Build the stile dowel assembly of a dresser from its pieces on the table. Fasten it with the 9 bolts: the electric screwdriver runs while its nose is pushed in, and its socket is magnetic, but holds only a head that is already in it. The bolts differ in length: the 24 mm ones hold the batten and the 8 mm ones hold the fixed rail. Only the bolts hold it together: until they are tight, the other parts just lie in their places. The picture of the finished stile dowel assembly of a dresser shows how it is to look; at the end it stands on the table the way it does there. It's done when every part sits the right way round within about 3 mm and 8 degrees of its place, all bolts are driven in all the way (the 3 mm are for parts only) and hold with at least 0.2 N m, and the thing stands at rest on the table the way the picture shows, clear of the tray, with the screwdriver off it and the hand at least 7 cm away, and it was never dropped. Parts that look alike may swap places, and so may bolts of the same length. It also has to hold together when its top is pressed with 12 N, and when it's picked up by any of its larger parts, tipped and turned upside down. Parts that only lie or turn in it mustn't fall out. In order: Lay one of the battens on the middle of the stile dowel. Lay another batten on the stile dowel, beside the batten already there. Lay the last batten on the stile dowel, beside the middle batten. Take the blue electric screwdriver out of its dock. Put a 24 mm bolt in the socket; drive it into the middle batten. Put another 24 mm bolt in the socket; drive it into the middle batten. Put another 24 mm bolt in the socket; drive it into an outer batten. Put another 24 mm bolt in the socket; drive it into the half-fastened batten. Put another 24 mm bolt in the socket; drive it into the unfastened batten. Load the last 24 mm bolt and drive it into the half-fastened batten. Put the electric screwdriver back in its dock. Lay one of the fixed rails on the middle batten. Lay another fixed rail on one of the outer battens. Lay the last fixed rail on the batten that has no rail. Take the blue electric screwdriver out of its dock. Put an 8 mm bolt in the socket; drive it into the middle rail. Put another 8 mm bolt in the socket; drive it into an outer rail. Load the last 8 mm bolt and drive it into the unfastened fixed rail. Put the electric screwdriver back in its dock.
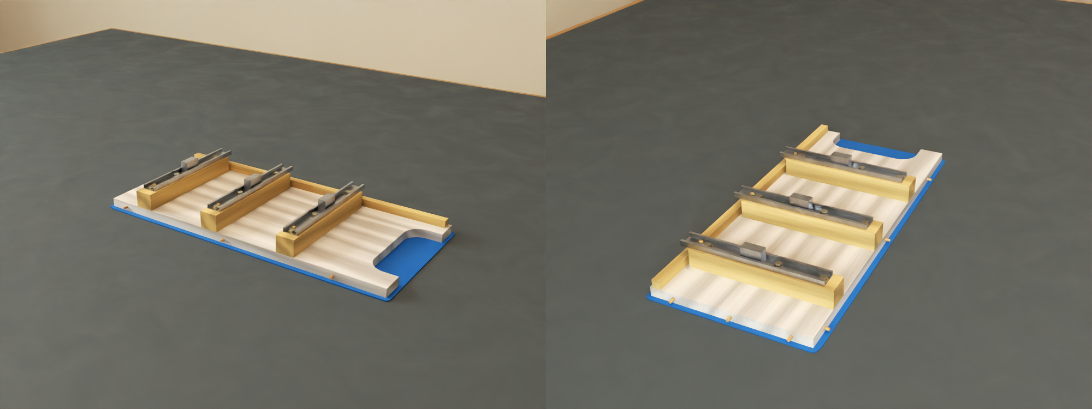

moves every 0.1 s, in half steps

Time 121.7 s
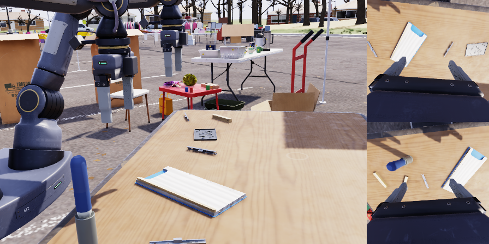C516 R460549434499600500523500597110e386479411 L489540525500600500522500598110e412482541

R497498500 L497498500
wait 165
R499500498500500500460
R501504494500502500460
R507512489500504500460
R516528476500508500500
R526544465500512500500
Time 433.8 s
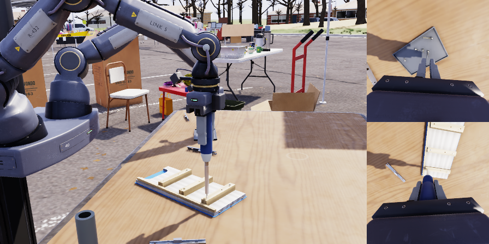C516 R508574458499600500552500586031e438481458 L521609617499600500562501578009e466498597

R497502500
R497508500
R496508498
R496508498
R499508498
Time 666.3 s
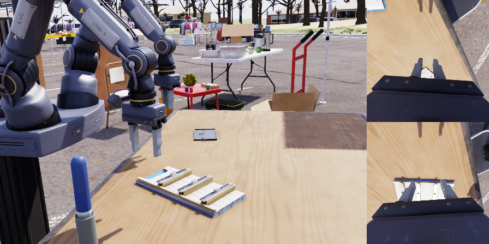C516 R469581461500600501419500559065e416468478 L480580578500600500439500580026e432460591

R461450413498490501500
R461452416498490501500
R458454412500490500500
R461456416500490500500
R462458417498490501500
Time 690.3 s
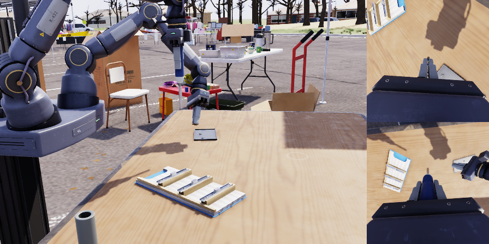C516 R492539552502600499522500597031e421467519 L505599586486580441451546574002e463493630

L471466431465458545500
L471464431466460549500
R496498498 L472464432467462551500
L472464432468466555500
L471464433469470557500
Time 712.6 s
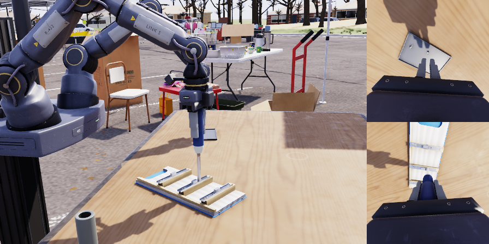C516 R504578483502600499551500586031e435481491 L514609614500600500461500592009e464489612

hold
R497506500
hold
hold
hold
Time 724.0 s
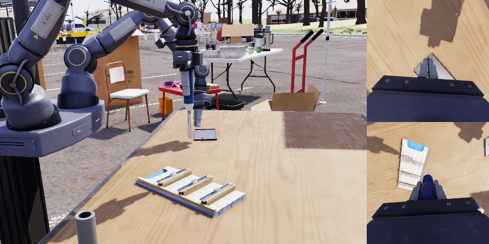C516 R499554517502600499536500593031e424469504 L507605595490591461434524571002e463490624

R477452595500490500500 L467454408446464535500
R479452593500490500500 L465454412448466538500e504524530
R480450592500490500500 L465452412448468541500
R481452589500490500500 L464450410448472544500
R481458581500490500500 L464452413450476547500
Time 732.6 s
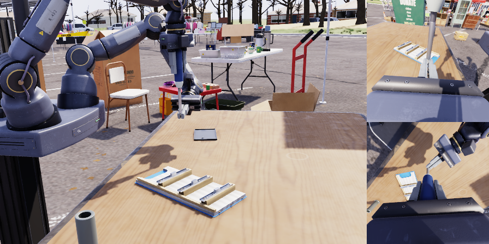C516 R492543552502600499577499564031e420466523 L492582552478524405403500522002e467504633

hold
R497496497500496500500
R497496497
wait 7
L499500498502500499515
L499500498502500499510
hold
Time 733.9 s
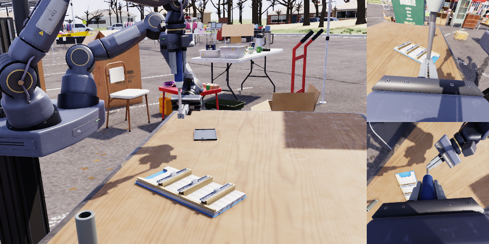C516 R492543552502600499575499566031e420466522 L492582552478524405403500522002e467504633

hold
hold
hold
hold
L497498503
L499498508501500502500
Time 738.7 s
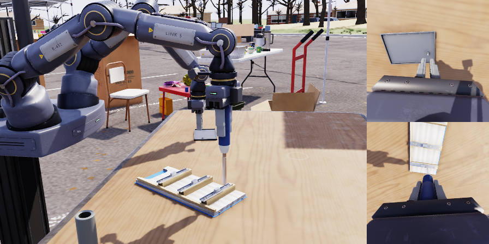C516 R521573468502600499552500586031e444498485 L510609600500600500483500402010e462491582

hold
hold
hold
hold
hold
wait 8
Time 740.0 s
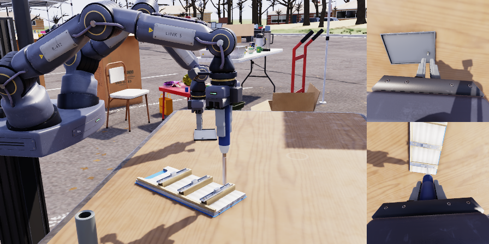C516 R521573468502600499552500586031e444498485 L510609600500600500483500402010e462491582

hold
R496498501
R494500502
R491500502
R490502503
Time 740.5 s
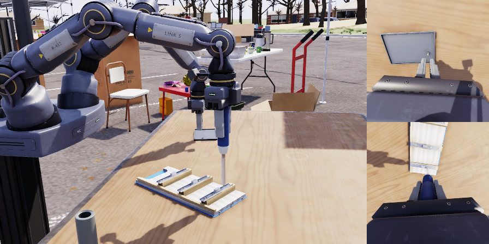C516 R520574468502600499552500586031e444498485 L510609600500600500483500402010e462491582

R488504505
R491504505
R495502504
R497502503
R497502503
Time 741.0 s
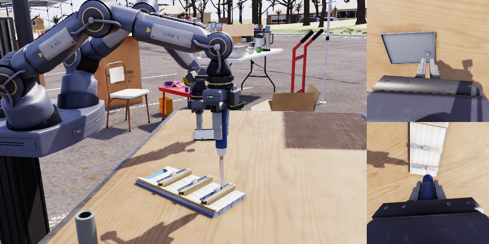C516 R519575469502600499552500586031e443496485 L510609600500600500483500402010e462491582

R497502500
R497500500
hold
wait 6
R496500501
R497506500
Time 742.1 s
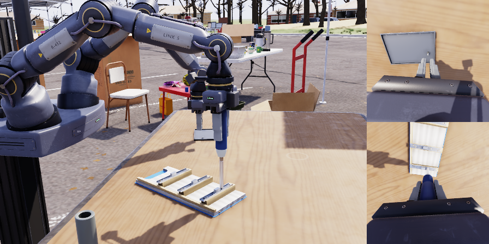C516 R519576469502600499551500586031e443496485 L510609600500600500483500402010e462491582

R497508500
R498508501
R496508501
hold
R497506500
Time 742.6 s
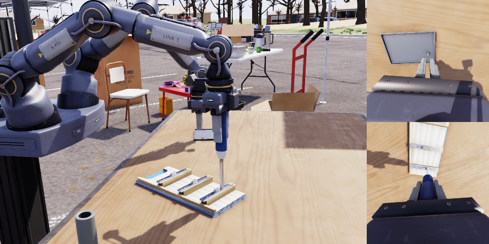C516 R519577469502600499552500586031e444497484 L510609600500600500483500402010e462491582

R497508500
hold
hold
hold
hold
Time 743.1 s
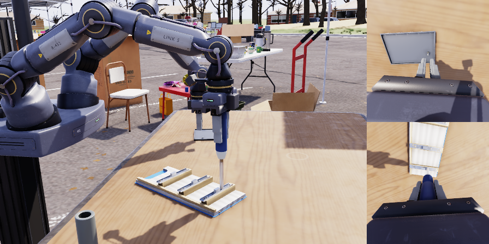C516 R519577469502600499552500586031e444497484 L510609600500600500483500402010e462491582

hold
hold
R496508501
hold
hold
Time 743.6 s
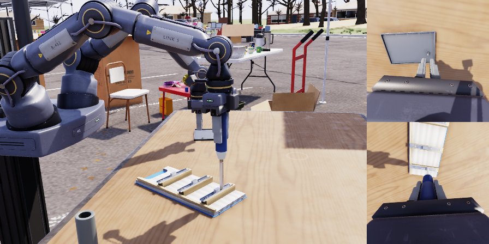C516 R519578469502600499551500586031e444497484 L510609600500600500483500402010e462491582

hold
hold
hold
R497508500
hold
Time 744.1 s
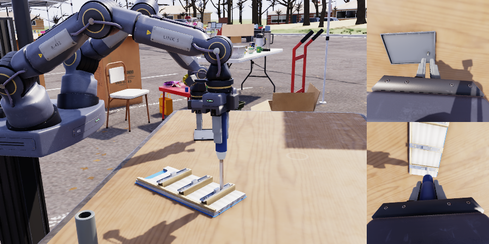C516 R519578469502600499551500586031e444497484 L510609600500600500483500402010e462491582

hold
hold
hold
hold
hold
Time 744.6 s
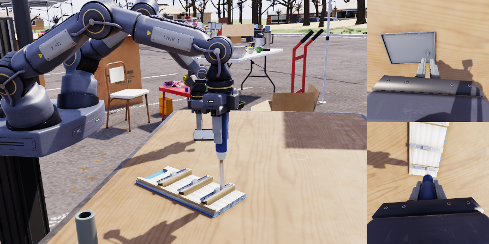C516 R519578469502600499551500586031e444497484 L510609600500600500483500402010e462491582

R496508501
hold
hold
hold
hold
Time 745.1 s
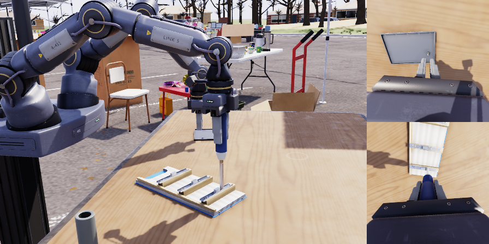C516 R519578469502600499551500586031e444497484 L510609600500600500483500402010e462491582

hold
R497508500
hold
hold
hold
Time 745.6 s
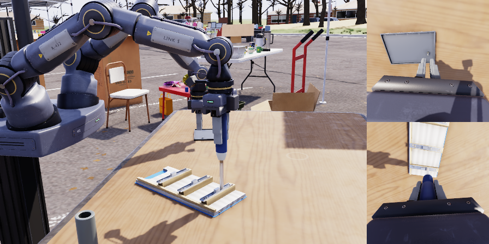C516 R519578469502600499551500586031e444498484 L510609600500600500483500402010e462491582

hold
hold
hold
R497508500
hold
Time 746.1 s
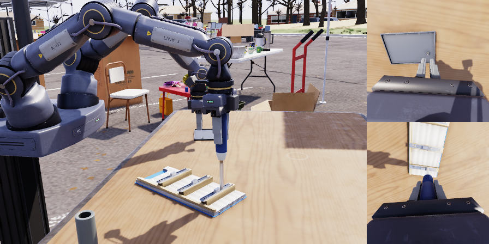C516 R519578469502600499551500586031e444498484 L510609600500600500483500402010e462491582

hold
hold
hold
hold
hold
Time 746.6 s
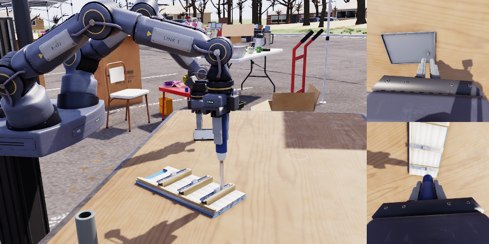C516 R519578469502600499551500586031e444498484 L510609600500600500483500402010e462491582

hold
hold
hold
R496502501
R496496501
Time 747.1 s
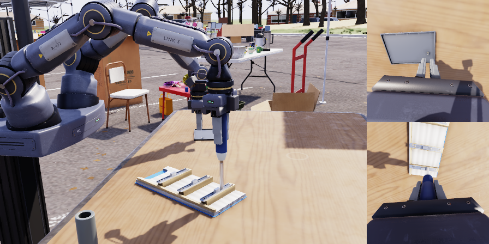C516 R519578469502600499551500586031e444498484 L510609600500600500483500402010e462491582

hold
R497500500
hold
hold
hold
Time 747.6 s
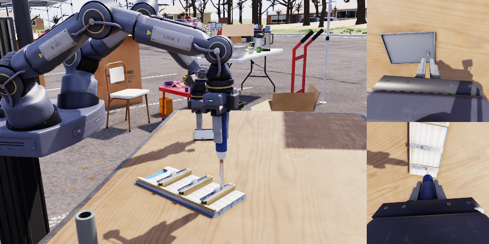C516 R519578469502600499551500586031e444497484 L510609600500600500483500402010e462491582

hold
R496500501500498500500
R497500500498494501500
R497496500498492501500
R496490501
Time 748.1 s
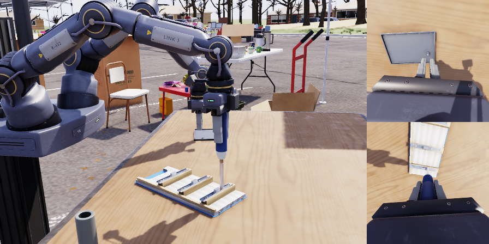C516 R519578469502600499549500587031e444497484 L510609600500600500483500402010e462491582

R496486501500498500500
hold
hold
R497496503
hold
hold
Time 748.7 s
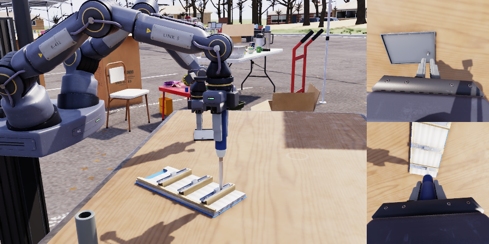C516 R519576469502600499548500588031e443496484 L510609600500600500483500402010e462491582

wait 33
R497494500
R498490501 L498502501
R498484501 L498508501
R497478503 L497518500
R497474500 L497524500
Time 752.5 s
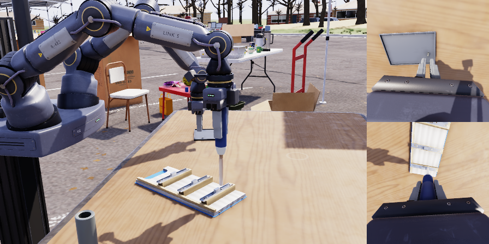C516 R519574469502600499548500588031e443496485 L510611600500600500483500401010e463492582

R497476500 L498526501
R499482498 L498526501
L498522501
R497496500 L498516501
L497510500
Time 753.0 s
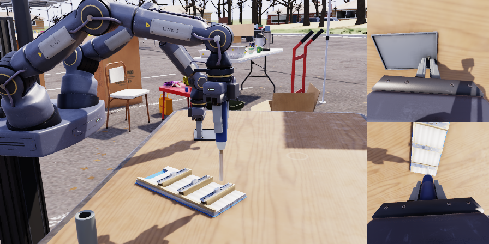C516 R519571469502600499548500588031e443495485 L510618601500600500483500401010e465497583

L497508500
L497506500
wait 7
L498500501
L498502501
hold
hold
hold
hold
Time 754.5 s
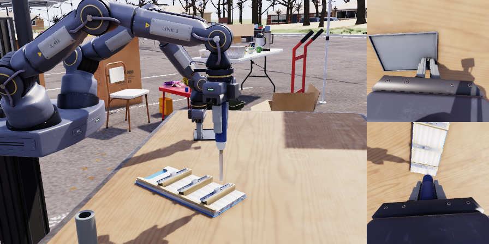C516 R519571469502600499548500588031e443495485 L510619600500600500483500402010e466498583

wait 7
L498502501500500500497
hold
hold
L497502500500500500497
hold
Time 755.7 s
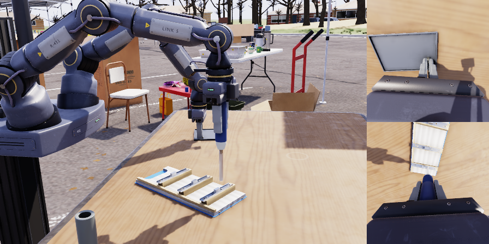C516 R519571469502600499548500588031e443495485 L510619600500600500483500402002e466498583

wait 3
L498502501500500500504
hold
R497496503
R495492509 L498498501
R493488519500498500500 L498492501
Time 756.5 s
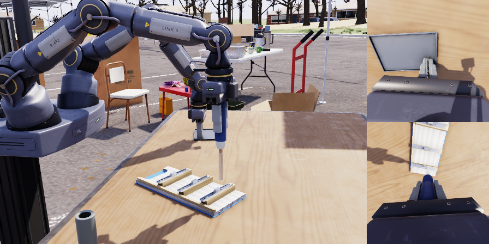C516 R519571469502600499548500588031e442494485 L510619600500600500483500402002e466498583

R485480538500496500500 L499480498
R478474558500494500500 L496468495497504500500
R475466576500494500500 L493460488490512501500
R473464583500492500500 L488460479481522503500
R471462587500492500500 L485464466471536503500
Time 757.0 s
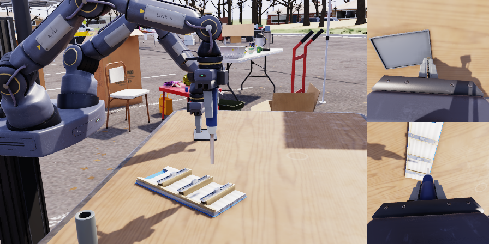C516 R513564486502600499542500591031e438484491 L509611597498600492472491404002e464491587

R469458588500492500500 L483468454462546501500
R468456589500492500500 L480470451456550497500
R466456591500492500500 L479470450454550494500
R466458591500492500500 L479468447451552491500
R468460587500492500500 L480466449450550487500
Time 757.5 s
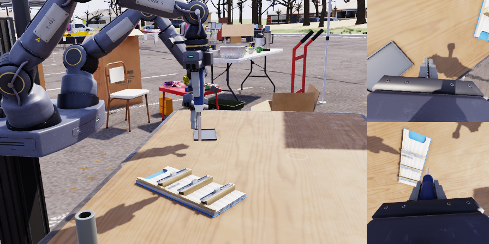C516 R506553509502600499536501593031e430474500 L504603584490589456433461436002e463487607

R469460588501492502500 L479464447449546483500
R467460588501492502500 L478464448449544480500
R467460588500492500500 L478464448450542477500
R468462587500492500500 L479464450449540473500
R468464587500492500500 L479466450449536470500
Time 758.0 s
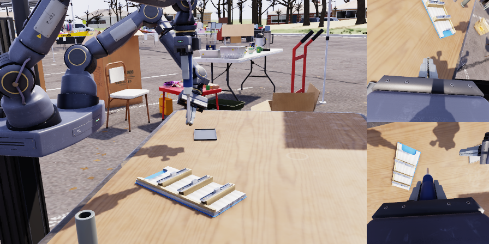C516 R499545530502600499530501595031e424468509 L499595572484568428411459481002e464492624

R467462585502492499500 L477464451447532468500
R469466581502492499500 L476464452448528465500
R472470576500492500500 L475462451446524464500
R479484559500494500500 L479464453453520466500
R484496540 L483468454460516471500
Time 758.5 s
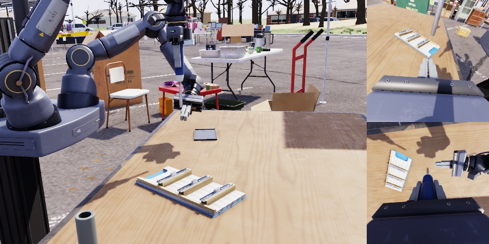C516 R492538550502600499523501597031e421466517 L494586560480535409402488517002e465502636

R491504518501498502500 L487474459475508482500
R497506505 L489480465485504489500
R499504498 L492486475493502495500
L494492484
L495496491
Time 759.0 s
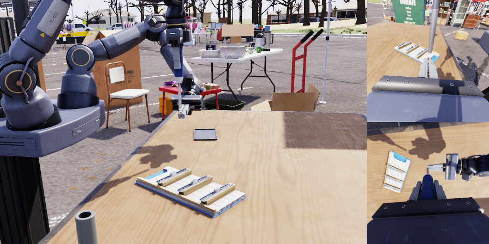C516 R492539553502600499523500597031e421467518 L492582553478525406403500522002e466505637

hold
hold
hold
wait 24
R497500497499510498500
R497506497502534499500
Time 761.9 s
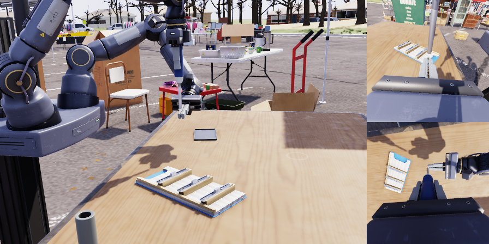C516 R492540553502600499528501596031e421467519 L492582552478525406403500522002e466505636

R497510497502558499500
R499510496502570499500
R497508497502570499500
R496506495502560499500
R496504495502546499500
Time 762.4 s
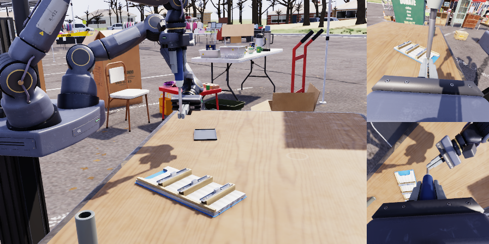C516 R492543552502600499575499566031e420467522 L492582552478525406403500522002e466505636

hold
R499498498500506500500
hold
hold
L497496500
R496498498
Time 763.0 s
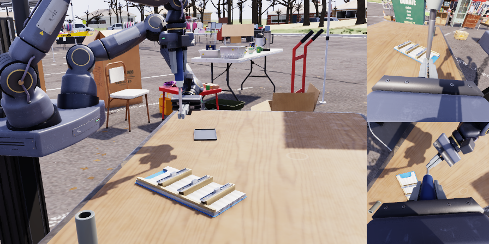C516 R492543552502600499579499562031e420467523 L492582552478525406402500522002e466505636

hold
hold
R497500497500498500500
R499500498500478500500
R497500500498454501500
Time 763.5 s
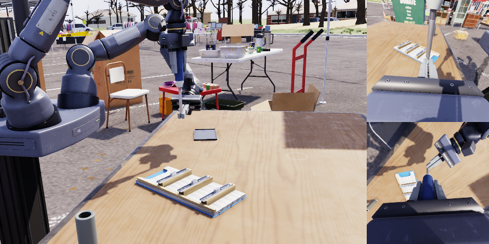C516 R492543552502600499572499569031e420467522 L492582553478525406402500522002e466505637

R498500501498438501500
R498500501498436501500
R498500501500436500500
R497500503500438500500
R494500502500438500500
